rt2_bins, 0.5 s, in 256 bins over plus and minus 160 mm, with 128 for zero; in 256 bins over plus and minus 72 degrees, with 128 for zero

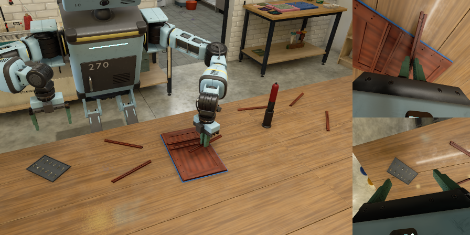R 380 -287 940, 0 0 -100, -1 100 0, 110. L 575 287 815, -1 0 -100, 97 25 -1, 11. Base. Camera 1405 -197 1604, -76 32 -57, 38 92 1

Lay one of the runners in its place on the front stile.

0 128 128 128 128 128 128 0 137 85 113 128 128 98 255 128 128 128
